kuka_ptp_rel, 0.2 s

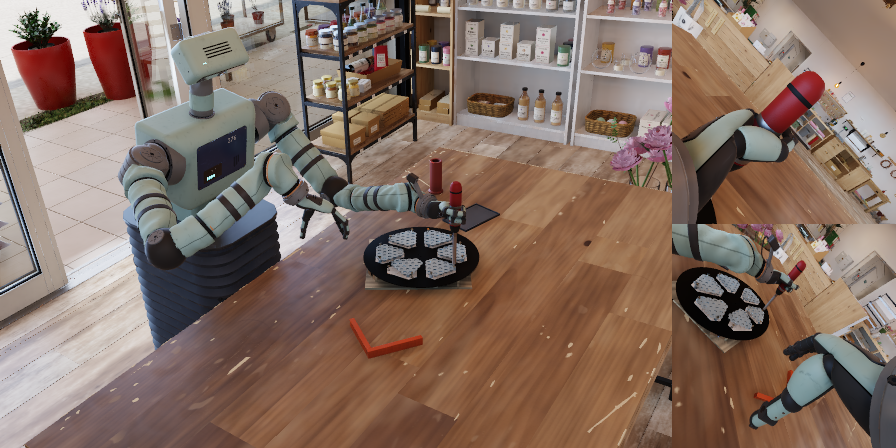R joints 71 49 -36 110 94 -101 61, 541 -100 217, 1 0 -100, 82 57 1, 81, tips 13 -11 103, 18 87 105, 3 89 105. L joints 51 10 2 72 25 -25 95, 764 139 194, 65 -76 3, -76 -64 10, 0, tips 30 -54 86, 17 -31 58, 4 -31 57. Torso joints 184. Base. Camera 1442 -1170 1007, -55 68 -48, 80 60 -7

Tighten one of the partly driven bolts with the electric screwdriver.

R: PTP_REL {A1 -0.01, A2 0.04, A3 0.02, A4 0.08, A5 0.02, A6 -0.01, A7 0.05}
L: PTP_REL {A1 0.19, A2 -0.12, A3 0.30, A4 0.57, A5 -0.02, A6 -0.90, A7 0.28}
